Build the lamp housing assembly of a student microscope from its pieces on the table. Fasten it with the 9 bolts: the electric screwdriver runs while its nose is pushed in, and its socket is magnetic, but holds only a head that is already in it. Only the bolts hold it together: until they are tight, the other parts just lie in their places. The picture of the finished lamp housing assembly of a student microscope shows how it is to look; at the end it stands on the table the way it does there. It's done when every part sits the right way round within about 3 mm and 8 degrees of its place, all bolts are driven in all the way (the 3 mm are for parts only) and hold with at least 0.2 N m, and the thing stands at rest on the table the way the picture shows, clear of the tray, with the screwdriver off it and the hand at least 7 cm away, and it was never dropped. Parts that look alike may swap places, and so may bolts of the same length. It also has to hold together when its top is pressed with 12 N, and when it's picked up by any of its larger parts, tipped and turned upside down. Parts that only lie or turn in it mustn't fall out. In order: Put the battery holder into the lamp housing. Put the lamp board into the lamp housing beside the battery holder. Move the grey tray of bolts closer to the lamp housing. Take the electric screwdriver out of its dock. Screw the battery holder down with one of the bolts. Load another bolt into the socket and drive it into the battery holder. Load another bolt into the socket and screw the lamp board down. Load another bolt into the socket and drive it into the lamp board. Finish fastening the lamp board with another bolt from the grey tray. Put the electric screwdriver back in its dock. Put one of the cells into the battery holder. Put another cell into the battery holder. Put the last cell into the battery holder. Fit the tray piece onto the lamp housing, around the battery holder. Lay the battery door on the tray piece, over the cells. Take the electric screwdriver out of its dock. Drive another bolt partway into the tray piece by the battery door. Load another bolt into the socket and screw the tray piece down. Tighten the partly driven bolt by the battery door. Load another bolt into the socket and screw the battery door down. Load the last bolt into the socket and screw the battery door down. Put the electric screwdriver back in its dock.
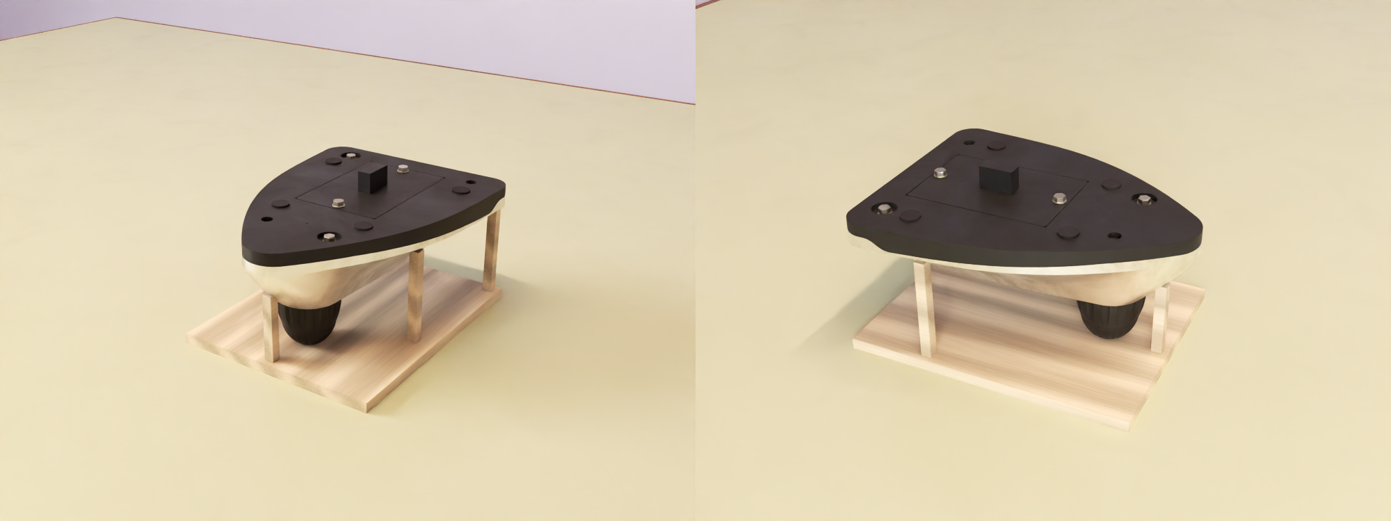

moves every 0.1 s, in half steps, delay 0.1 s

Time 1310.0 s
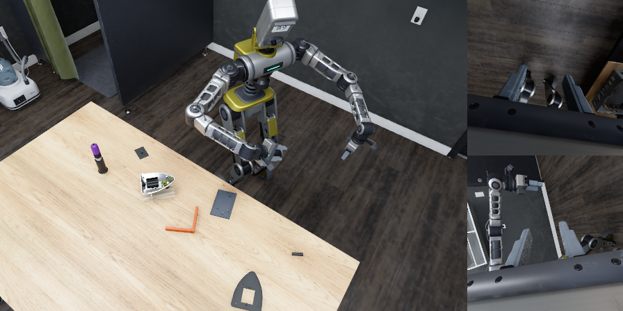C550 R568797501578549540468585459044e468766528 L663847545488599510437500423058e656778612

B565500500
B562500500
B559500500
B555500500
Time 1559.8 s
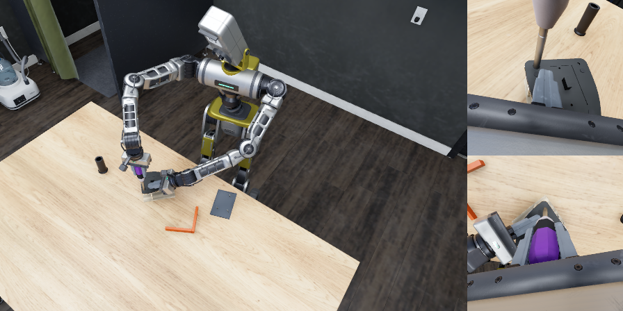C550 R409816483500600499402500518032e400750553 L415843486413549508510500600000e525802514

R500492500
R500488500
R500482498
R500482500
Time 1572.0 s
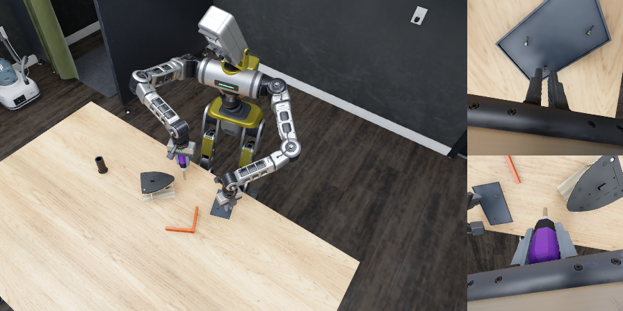C550 R456806492501600500402501518032e410740547 L508857467500600500588500547011e571782495

L494524510500506500500
L498514504
L502508502
L500504500
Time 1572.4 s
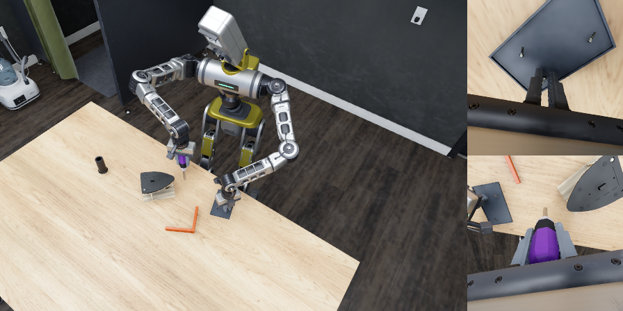C550 R456806491501600500402501518032e410740547 L506863469500600500590500543011e569784496

hold
hold
L500500500498500500497
hold
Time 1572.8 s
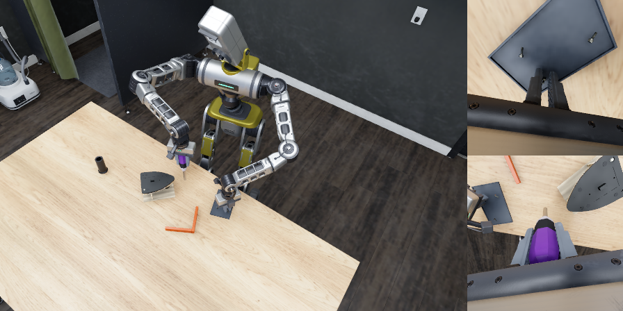C550 R456806491501600500402501518032e410740547 L506863469500600500590500543011e569785496

hold
L500500500500500500497
hold
hold
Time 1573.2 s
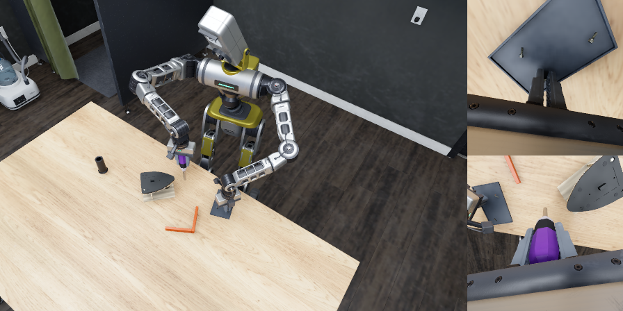C550 R456806492501600500402501518032e410740547 L506863469500600499590500543006e569785496

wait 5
L498500502
L496500506
L494500508
L490500510
L490500510
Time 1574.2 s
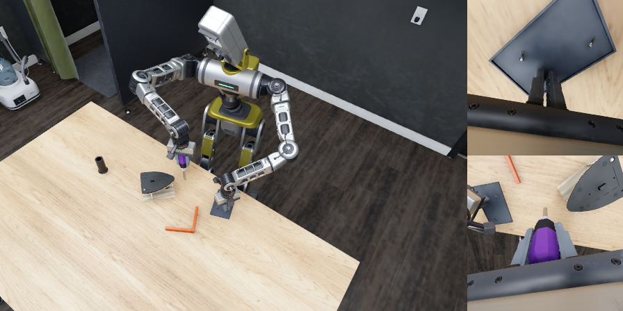C550 R456806492501600500402501518032e410740547 L505863471500600499590500543006e569785496

L492500506e492494498
L496500504
L498500502500500500505
hold
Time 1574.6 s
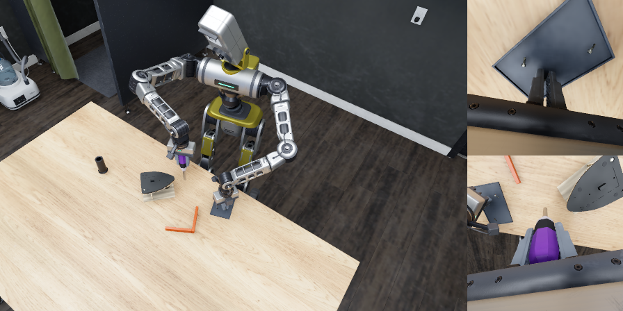C550 R456806492501600500402501518032e410739546 L504863472500600499590500543010e568784496

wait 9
L500496500
L500492500
L502484496
L504476490500500500497
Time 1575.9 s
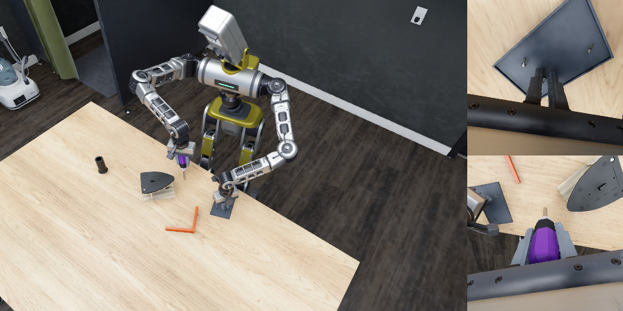C550 R456806491501600500402501518032e410740546 L504862472500600499590500543011e568784496

L505472486500500500508
L507472484
L507476484
L506484490
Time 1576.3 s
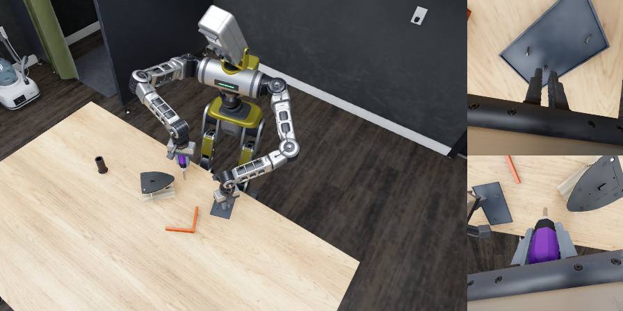C550 R456806491501600500402501518032e410740546 L505858470500600499590500543011e569781495

L504492494
L502496498500500500497
hold
L498500500500500500506
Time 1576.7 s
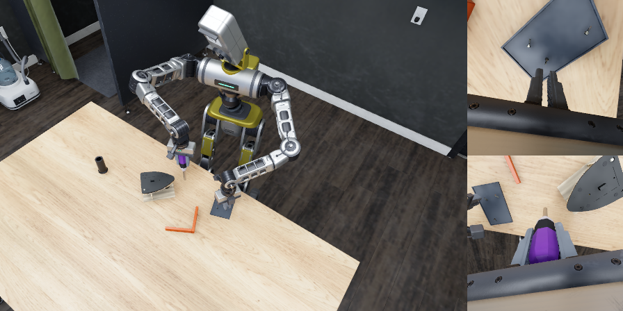C550 R456806491501600500402501518032e410740546 L506855468500600499590500543002e570780495

hold
hold
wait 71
L500508502
L502520502500498500500
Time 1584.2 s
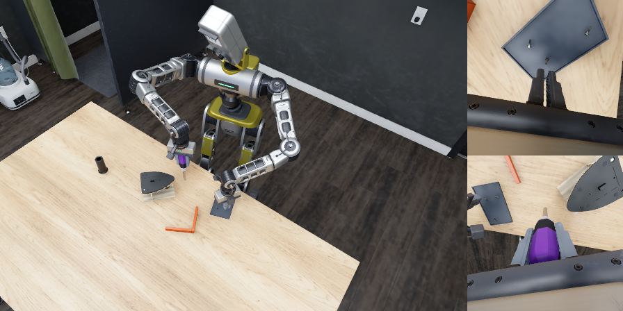C550 R456806491501600500402501518032e410740546 L506855468500600499590500543006e570780495

L500532502500496500500
L500538502
L500532500500498500500
L500518500
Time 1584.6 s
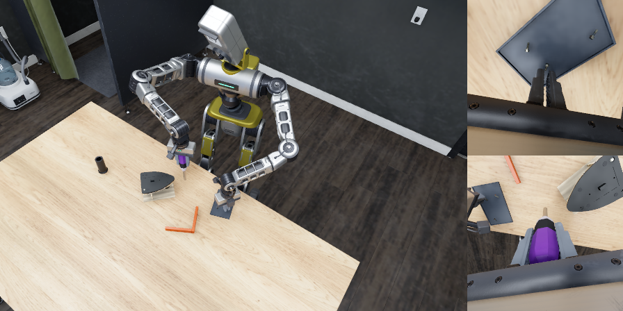C550 R456806491501600500402501518032e410740546 L506861468500600500590500544006e568783496

L500508500
L500504500
hold
L500502500500500500497
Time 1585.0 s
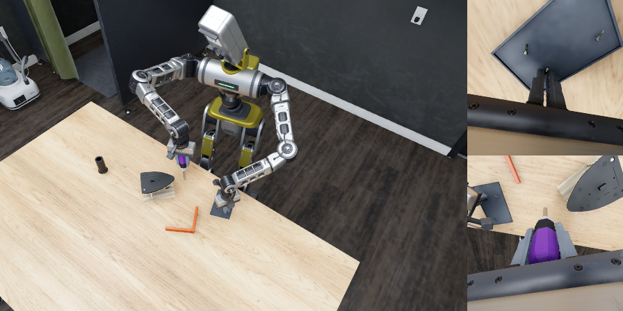C550 R456806492501600500402501518032e410740546 L506864468500600500589500545006e568785496

hold
hold
hold
hold
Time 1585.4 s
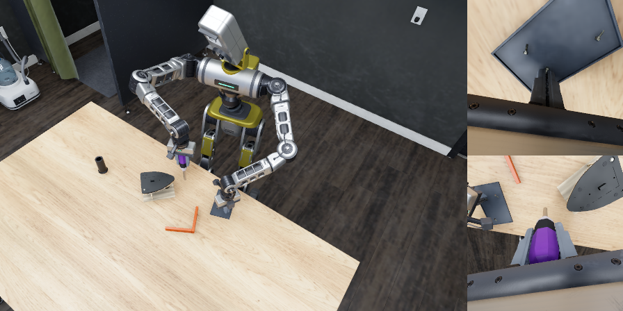C550 R456806492501600500402501518032e410740546 L506864468500600500589500545002e568785496

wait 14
L500500500
L500496500
L500490500
L500482500
L496476502500498504500
L490476504500494508500
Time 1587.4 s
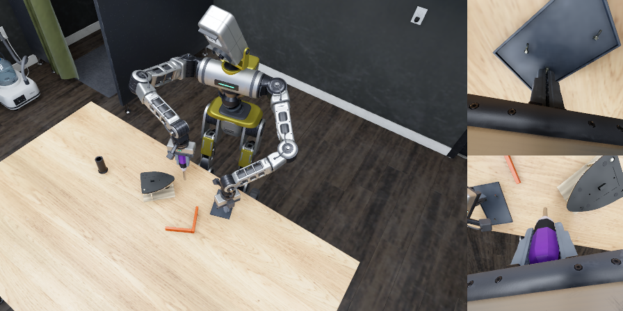C550 R456806492501600500402501518032e410740546 L506862468500600500589500545002e568784496

L476480511503486518500e518492499
L461484520505476530500
L447486526508470540500
L439490529510464546500
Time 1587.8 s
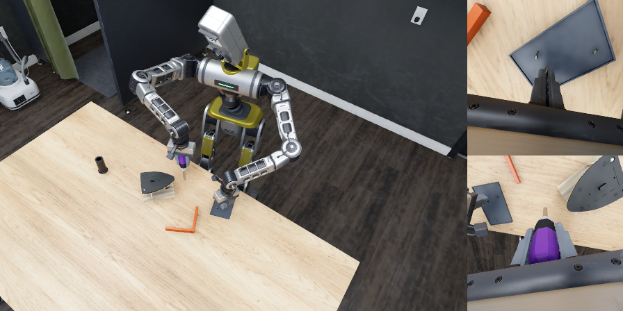C550 R456806491501600500402501518032e410740547 L500857470486599501583511554002e572783496

L433490531514462549500
L433488533518462551500
L433486533520464551500
L433486531524468553500e515538527
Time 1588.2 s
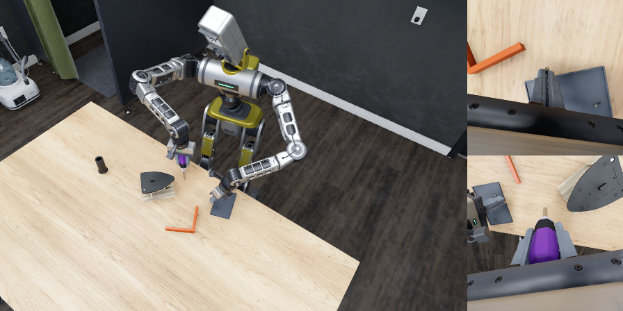C550 R456806491501600500402501518032e410740547 L486854477451587501556530577002e579790501

L433484533528470553500
L435484533530472551500
L435484535532476551500
L437482531534480551500
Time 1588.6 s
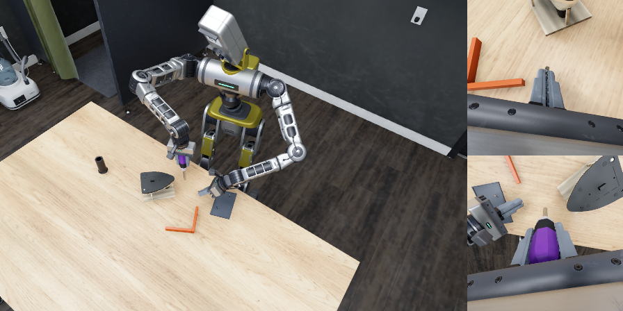C550 R456806491501600500402501518032e410740547 L473851483424565502528530591002e580800508

L443484528534484549500
L451486526532486543500
L465488519525490533500
L476492511517494521500
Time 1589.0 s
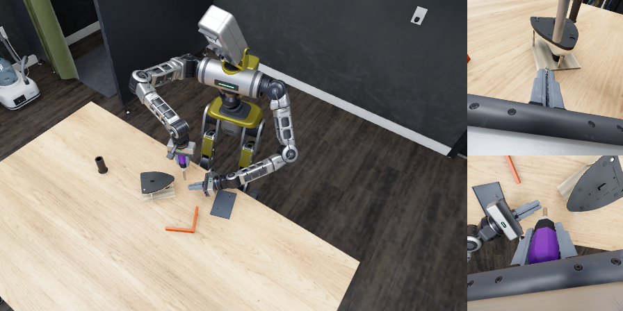C550 R456806491501600500402501518032e410740546 L460848490405532502506511599002e574815521

L488496506508498512500
hold
hold
hold
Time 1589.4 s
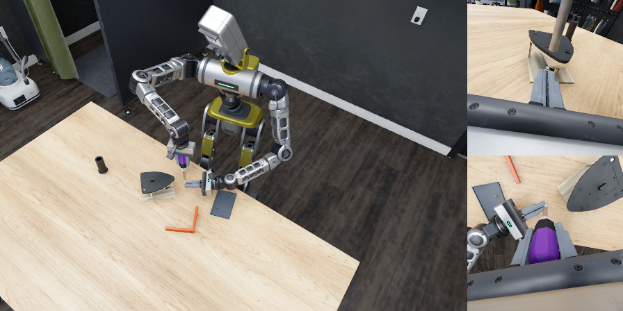C550 R456806491501600500402501518032e410740546 L456846492402518501501500600002e570820527

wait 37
R500500500
R500508500
R498518500
R498528500
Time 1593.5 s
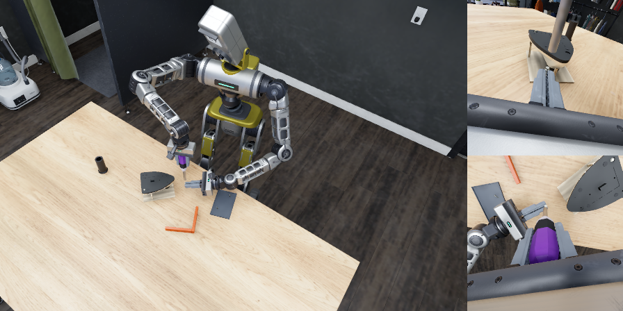C550 R456807491501600500402501518032e410740546 L456846492402518501501500600002e570820527

R498530500
R500524502
R500518500 L500498500
R500514500
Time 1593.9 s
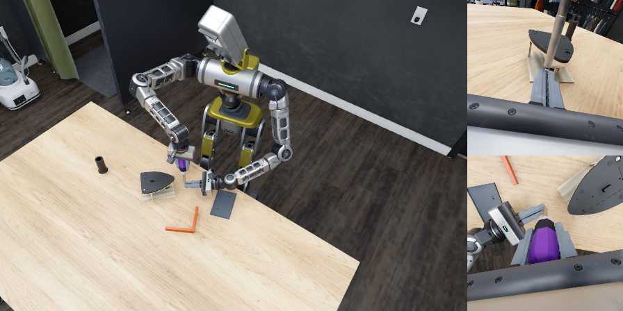C550 R455813491501600500402501518032e410743546 L456846492402518501501500600002e570820527

R500514502
R500512502
L498492500500500504509
L496492500500500508500
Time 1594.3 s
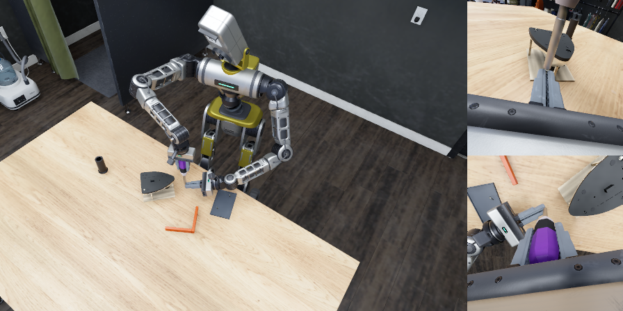C550 R455815491501600500402501518032e410744545 L456847492402520501501500600002e571820526

L498492502501500514509
L496492502499500520500
R500506500 L496496500499500522500
R500506500 L498496500501500520500
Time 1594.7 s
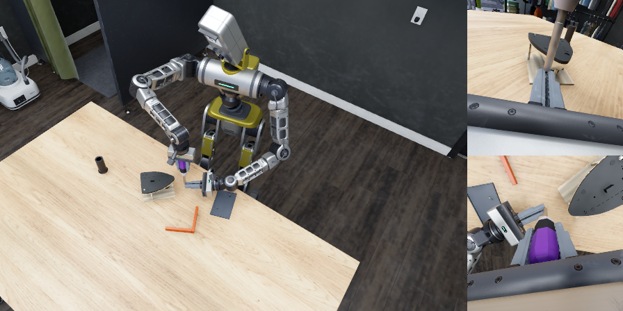C550 R455815491501600500402501518032e410744545 L455847492401511501501500600003e568823531

L500496502501500516500
hold
R500504500
R500500500
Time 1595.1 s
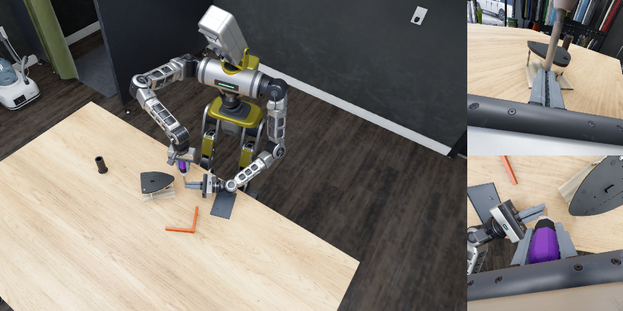C550 R455815491501600500402501518032e410745545 L455847492400501501501500600003e563826536

L498496500500500502500
R498500500
hold
R500502502
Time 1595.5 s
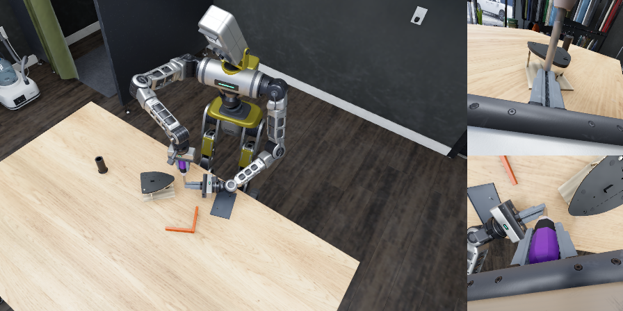C550 R455814491501600500402501518032e410744545 L455846492400500501501500600003e563826536

hold
hold
hold
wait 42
L500498500500500502515
